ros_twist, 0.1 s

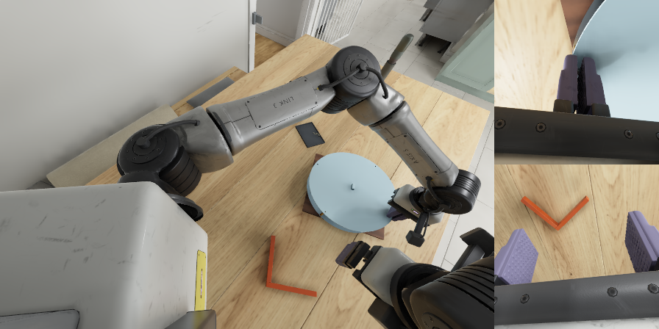R 362 38 274, 13 11 -98, 64 -77 0, 94. L 608 182 65, 0 0 -100, -68 73 0, 5. Base. Camera 165 66 615, 4 49 -87, 100 -8 0

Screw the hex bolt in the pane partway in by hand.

right_twist: {linear: {x: 0.000, y: 0.000, z: 0.000}, angular: {x: 0.00, y: 0.00, z: 0.00}}
right_gripper: {position: 0.094}
left_twist: {linear: {x: -0.005, y: 0.000, z: 0.000}, angular: {x: -0.01, y: 0.01, z: -2.03}}
left_gripper: {position: 0.001}
cmd_vel: {linear: {x: 0.000, y: 0.000}, angular: {z: 0.00}}
